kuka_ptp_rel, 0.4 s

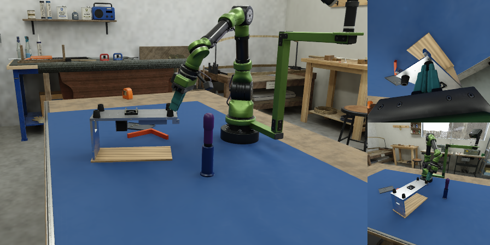R joints -49 6 -18 112 -43 68 69, 357 126 201, 30 -27 -92, 69 72 1, 5. Camera 768 1223 473, -36 -89 -27, -93 38 1

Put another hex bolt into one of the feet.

GRIP(14.9)
